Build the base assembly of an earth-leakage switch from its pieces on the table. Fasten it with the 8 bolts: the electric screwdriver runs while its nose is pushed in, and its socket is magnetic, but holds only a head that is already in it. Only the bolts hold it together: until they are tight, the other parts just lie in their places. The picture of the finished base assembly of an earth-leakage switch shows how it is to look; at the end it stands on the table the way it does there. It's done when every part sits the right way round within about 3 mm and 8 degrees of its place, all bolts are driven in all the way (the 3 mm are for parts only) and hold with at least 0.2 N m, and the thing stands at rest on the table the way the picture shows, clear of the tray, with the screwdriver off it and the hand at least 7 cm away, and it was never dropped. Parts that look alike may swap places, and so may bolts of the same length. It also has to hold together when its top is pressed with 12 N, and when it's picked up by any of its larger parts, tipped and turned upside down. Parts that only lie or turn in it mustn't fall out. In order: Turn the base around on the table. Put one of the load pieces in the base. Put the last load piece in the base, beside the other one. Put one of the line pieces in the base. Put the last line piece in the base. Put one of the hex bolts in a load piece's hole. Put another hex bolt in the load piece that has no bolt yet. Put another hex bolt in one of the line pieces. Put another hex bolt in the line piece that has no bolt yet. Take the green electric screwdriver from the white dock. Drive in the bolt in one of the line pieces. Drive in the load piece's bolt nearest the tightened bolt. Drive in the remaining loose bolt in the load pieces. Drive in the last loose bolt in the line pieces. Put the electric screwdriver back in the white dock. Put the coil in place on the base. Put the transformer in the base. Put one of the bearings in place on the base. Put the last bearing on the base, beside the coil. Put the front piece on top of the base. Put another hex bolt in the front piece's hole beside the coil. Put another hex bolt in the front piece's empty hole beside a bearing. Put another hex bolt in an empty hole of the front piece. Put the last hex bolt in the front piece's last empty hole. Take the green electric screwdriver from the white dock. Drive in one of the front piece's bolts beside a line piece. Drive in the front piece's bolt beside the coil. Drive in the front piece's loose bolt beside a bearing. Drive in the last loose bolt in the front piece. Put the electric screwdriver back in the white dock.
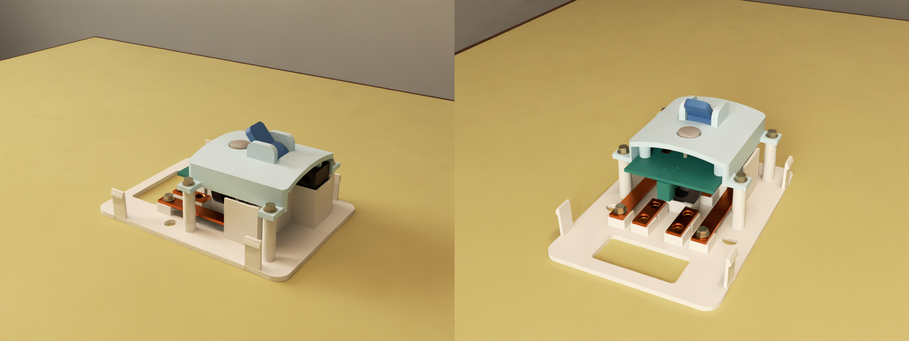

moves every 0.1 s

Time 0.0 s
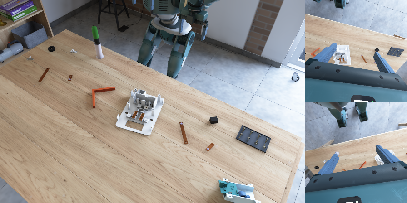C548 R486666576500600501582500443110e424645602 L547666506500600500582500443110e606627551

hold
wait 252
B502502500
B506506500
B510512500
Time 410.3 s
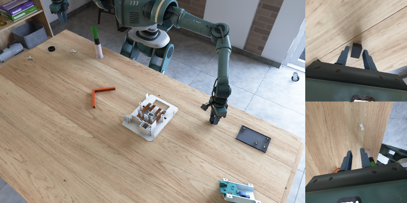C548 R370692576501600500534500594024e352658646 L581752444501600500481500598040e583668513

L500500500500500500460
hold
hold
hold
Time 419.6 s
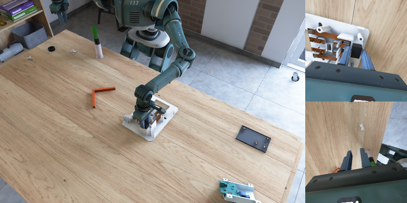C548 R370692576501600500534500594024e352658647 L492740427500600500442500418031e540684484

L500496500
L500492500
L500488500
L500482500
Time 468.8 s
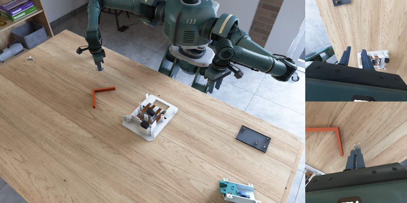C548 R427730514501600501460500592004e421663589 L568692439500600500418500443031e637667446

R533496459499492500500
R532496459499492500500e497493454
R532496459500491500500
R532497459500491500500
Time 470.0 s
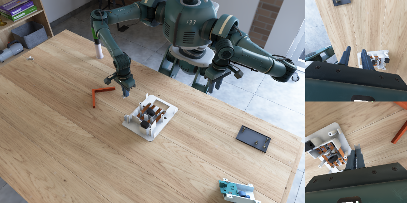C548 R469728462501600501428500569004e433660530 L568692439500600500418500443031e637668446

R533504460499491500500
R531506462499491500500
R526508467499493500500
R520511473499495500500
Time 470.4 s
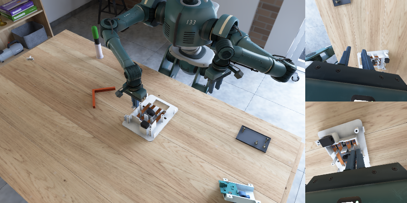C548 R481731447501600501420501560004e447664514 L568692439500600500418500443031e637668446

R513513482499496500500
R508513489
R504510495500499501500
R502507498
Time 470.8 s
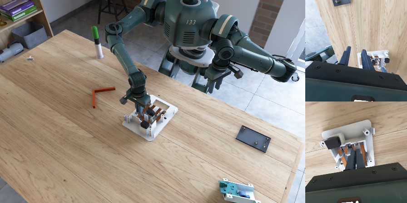C548 R485736443500600500418500558004e453667509 L568692439500600500418500443031e637668446

R500504500500500500500
hold
hold
hold
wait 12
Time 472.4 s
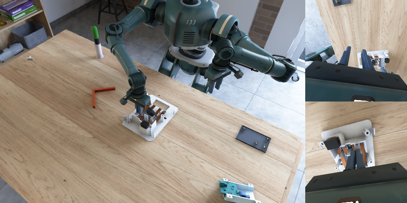C548 R484736443501600500418500558004e453668509 L568692439500600500418500443031e637668446

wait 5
R500500500501500500500
R500501499502499500500
R500503499
R500505499
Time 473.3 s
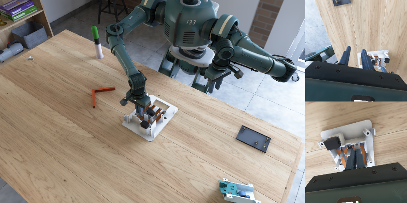C548 R485737443501600502418499557004e454668509 L568692439500600500418500443031e637668446

R500506500
R500506500
R500505500
R500505500
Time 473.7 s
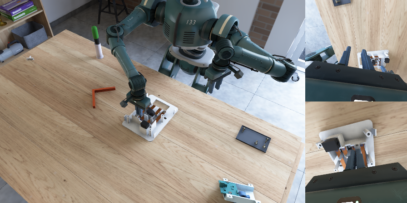C548 R484739443501600502418499557004e454669509 L568692439500600500418500443031e637668446

R500504500
R500503500
R500500500
hold
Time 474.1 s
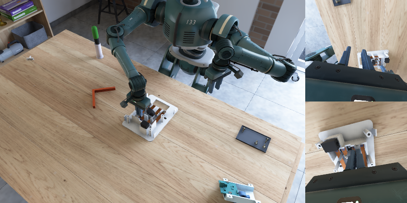C548 R484740443501600502418499557004e454670509 L568692439500600500418500443031e637668446

hold
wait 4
R500500500500500500514
R500500500501500500509
hold
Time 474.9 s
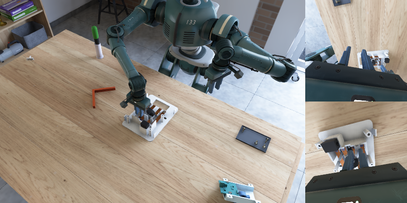C548 R484740443501600503418499557013e455670508 L568692439500600500418500443031e637668446

hold
hold
R500498500
R500495500
R500490500
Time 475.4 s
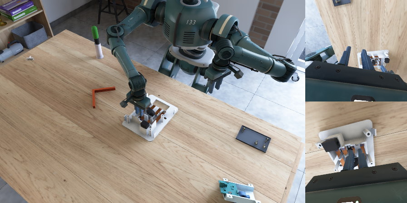C548 R484739443501600503418499557013e455669508 L568692439500600500418500443031e637668446

R500485500
R500480500
R500479500
R499483500
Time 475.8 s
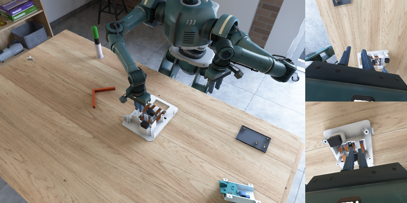C548 R485730443501600503418499557013e454665509 L568692439500600500418500443031e637668446

R499489500
R500495500
hold
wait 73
B500499500
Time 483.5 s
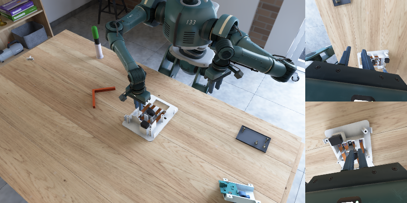C548 R484729443501600503418499557013e454664509 L568692439500600500418500443031e637668446

B500496500
B500493500
B500489500
B500486500
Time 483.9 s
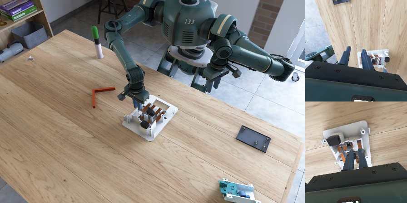C548 R482729444501600503418499557013e452664510 L566692441500600500418500443031e635668447

B500483500
B500480500
B500476500
B500473500
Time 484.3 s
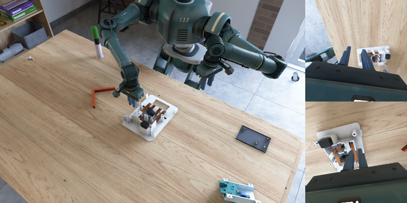C548 R475729449501600503418499557013e445664515 L559692446500600501418500443031e628668452

B500471500
B500470500
B500467500
B500465500
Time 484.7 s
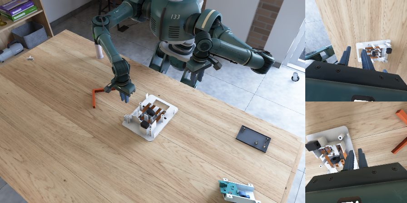C548 R465729456501600503418499557013e434664522 L549692453500600501418500443031e617668459

B500463500
B500462500
B500461500
B500461500
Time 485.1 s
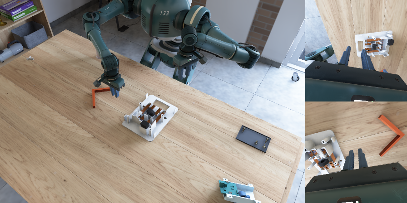C548 R451729466501600503418499557013e421664532 L535692462500600500418500443031e604668468

B500460499
B500460499
B500460500
B500461500
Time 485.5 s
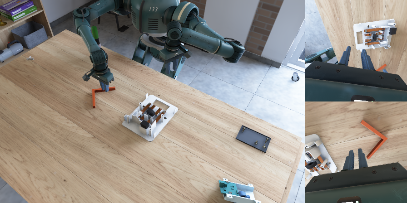C548 R437729475501600503418499557013e407664541 L521692472500600500418500443031e590668478

B500461500
B500462500
B500464500
B500466500
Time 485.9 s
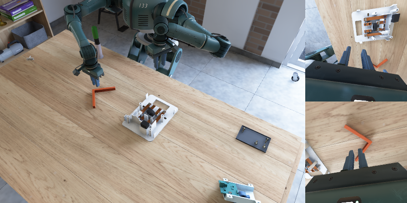C548 R424729484501600503418499557013e393664550 L508692481500600500418500443031e576668487

B500468500
B500469500
B500472500
B500475500
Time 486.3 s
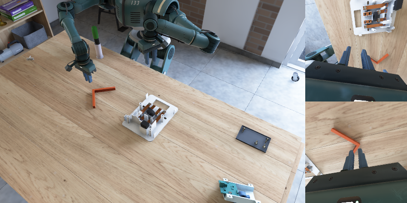C548 R413729492501600503418499557013e383664558 L497692488500600500418500443031e565668494

B500478500
B500480500
B500483500
B500487500
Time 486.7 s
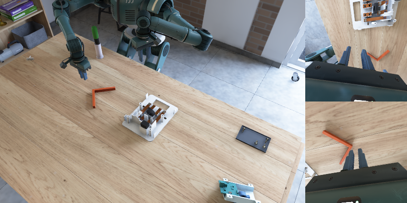C548 R406729497501600503418499557013e375664563 L490692493500600500418500443031e558668499

B500490500
B500494500
B500497500
hold
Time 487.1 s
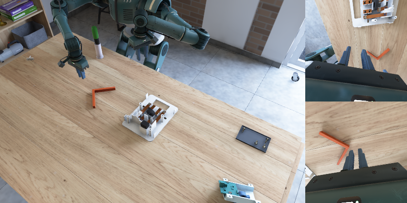C548 R403729498501600503418499557013e373664564 L487692495500600500418500443031e556668501

hold
hold
hold
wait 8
R499500501500500500540
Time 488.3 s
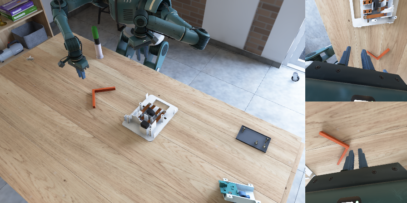C548 R404729498501600503418499557013e373664564 L487692495500600500418500443031e556668501

R496500503500499500540
R491501506500498500538
R484503511500497500500
R475504516500496500500
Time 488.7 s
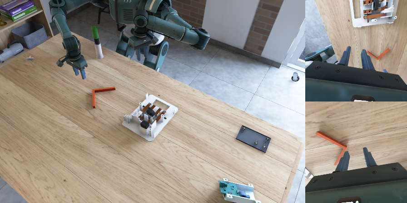C548 R400729501500600503417499555046e369664567 L488692495500600500418500443031e556668501

R467506522500494500500
R461507526500493500500
R459507529500492500500
R458506530500492499500
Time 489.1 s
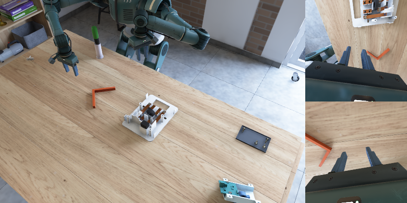C548 R384732511500600502412499547057e357664578 L487692495500600500418500443031e556668501

R457506530500492499500
R457506530500492500500
R457506530500492500500
R457506529500492500500
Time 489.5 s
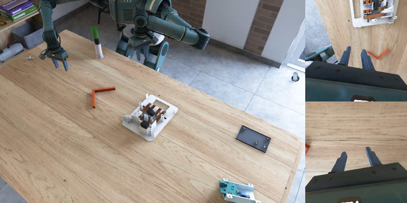C548 R366734524501600502407500536057e347665594 L487692495500600501418500443031e556668501

R457506529500492500500
R458506530500492500500
R457506530500492500500e490499533
R457506530500492500500
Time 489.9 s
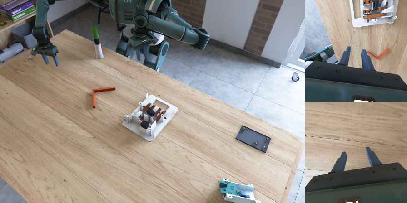C548 R348737536501600501403501524057e341666608 L487692495500600500418500443031e556668501

R457506530500492500500
R457507530500492500500
R457506530499492500500
R457505530500492500500
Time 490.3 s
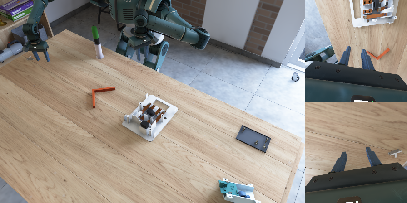C548 R329739548501600500401501513057e339667620 L487692495500600500418500443031e556667501

R457506529500492500500
R457506527500492500500
R458506527500492501500
R460506527500492501500
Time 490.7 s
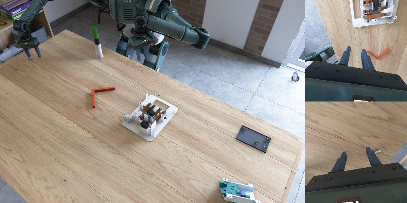C548 R311742560501600500400501501057e339669627 L487692495500600500418500443031e556667501

R466505524499494500500
R472503519499495500500
R482502512
R489501507500498501500
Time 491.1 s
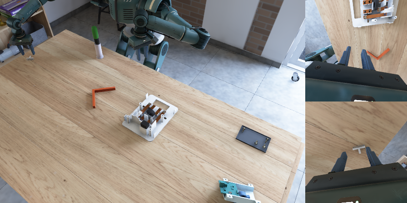C548 R299744568501600499400501493057e339671629 L487692495500600500418500443031e556667501

hold
hold
R500500500
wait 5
R500503500501500500500
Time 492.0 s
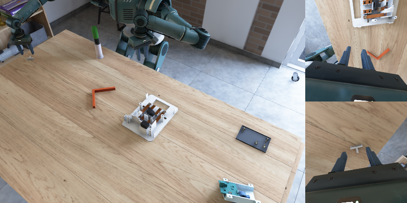C548 R297744569500600499400500493057e339671630 L487692495500600500418500443031e556667501

R500507500
R499513499
R499518499501499500500
R499519500
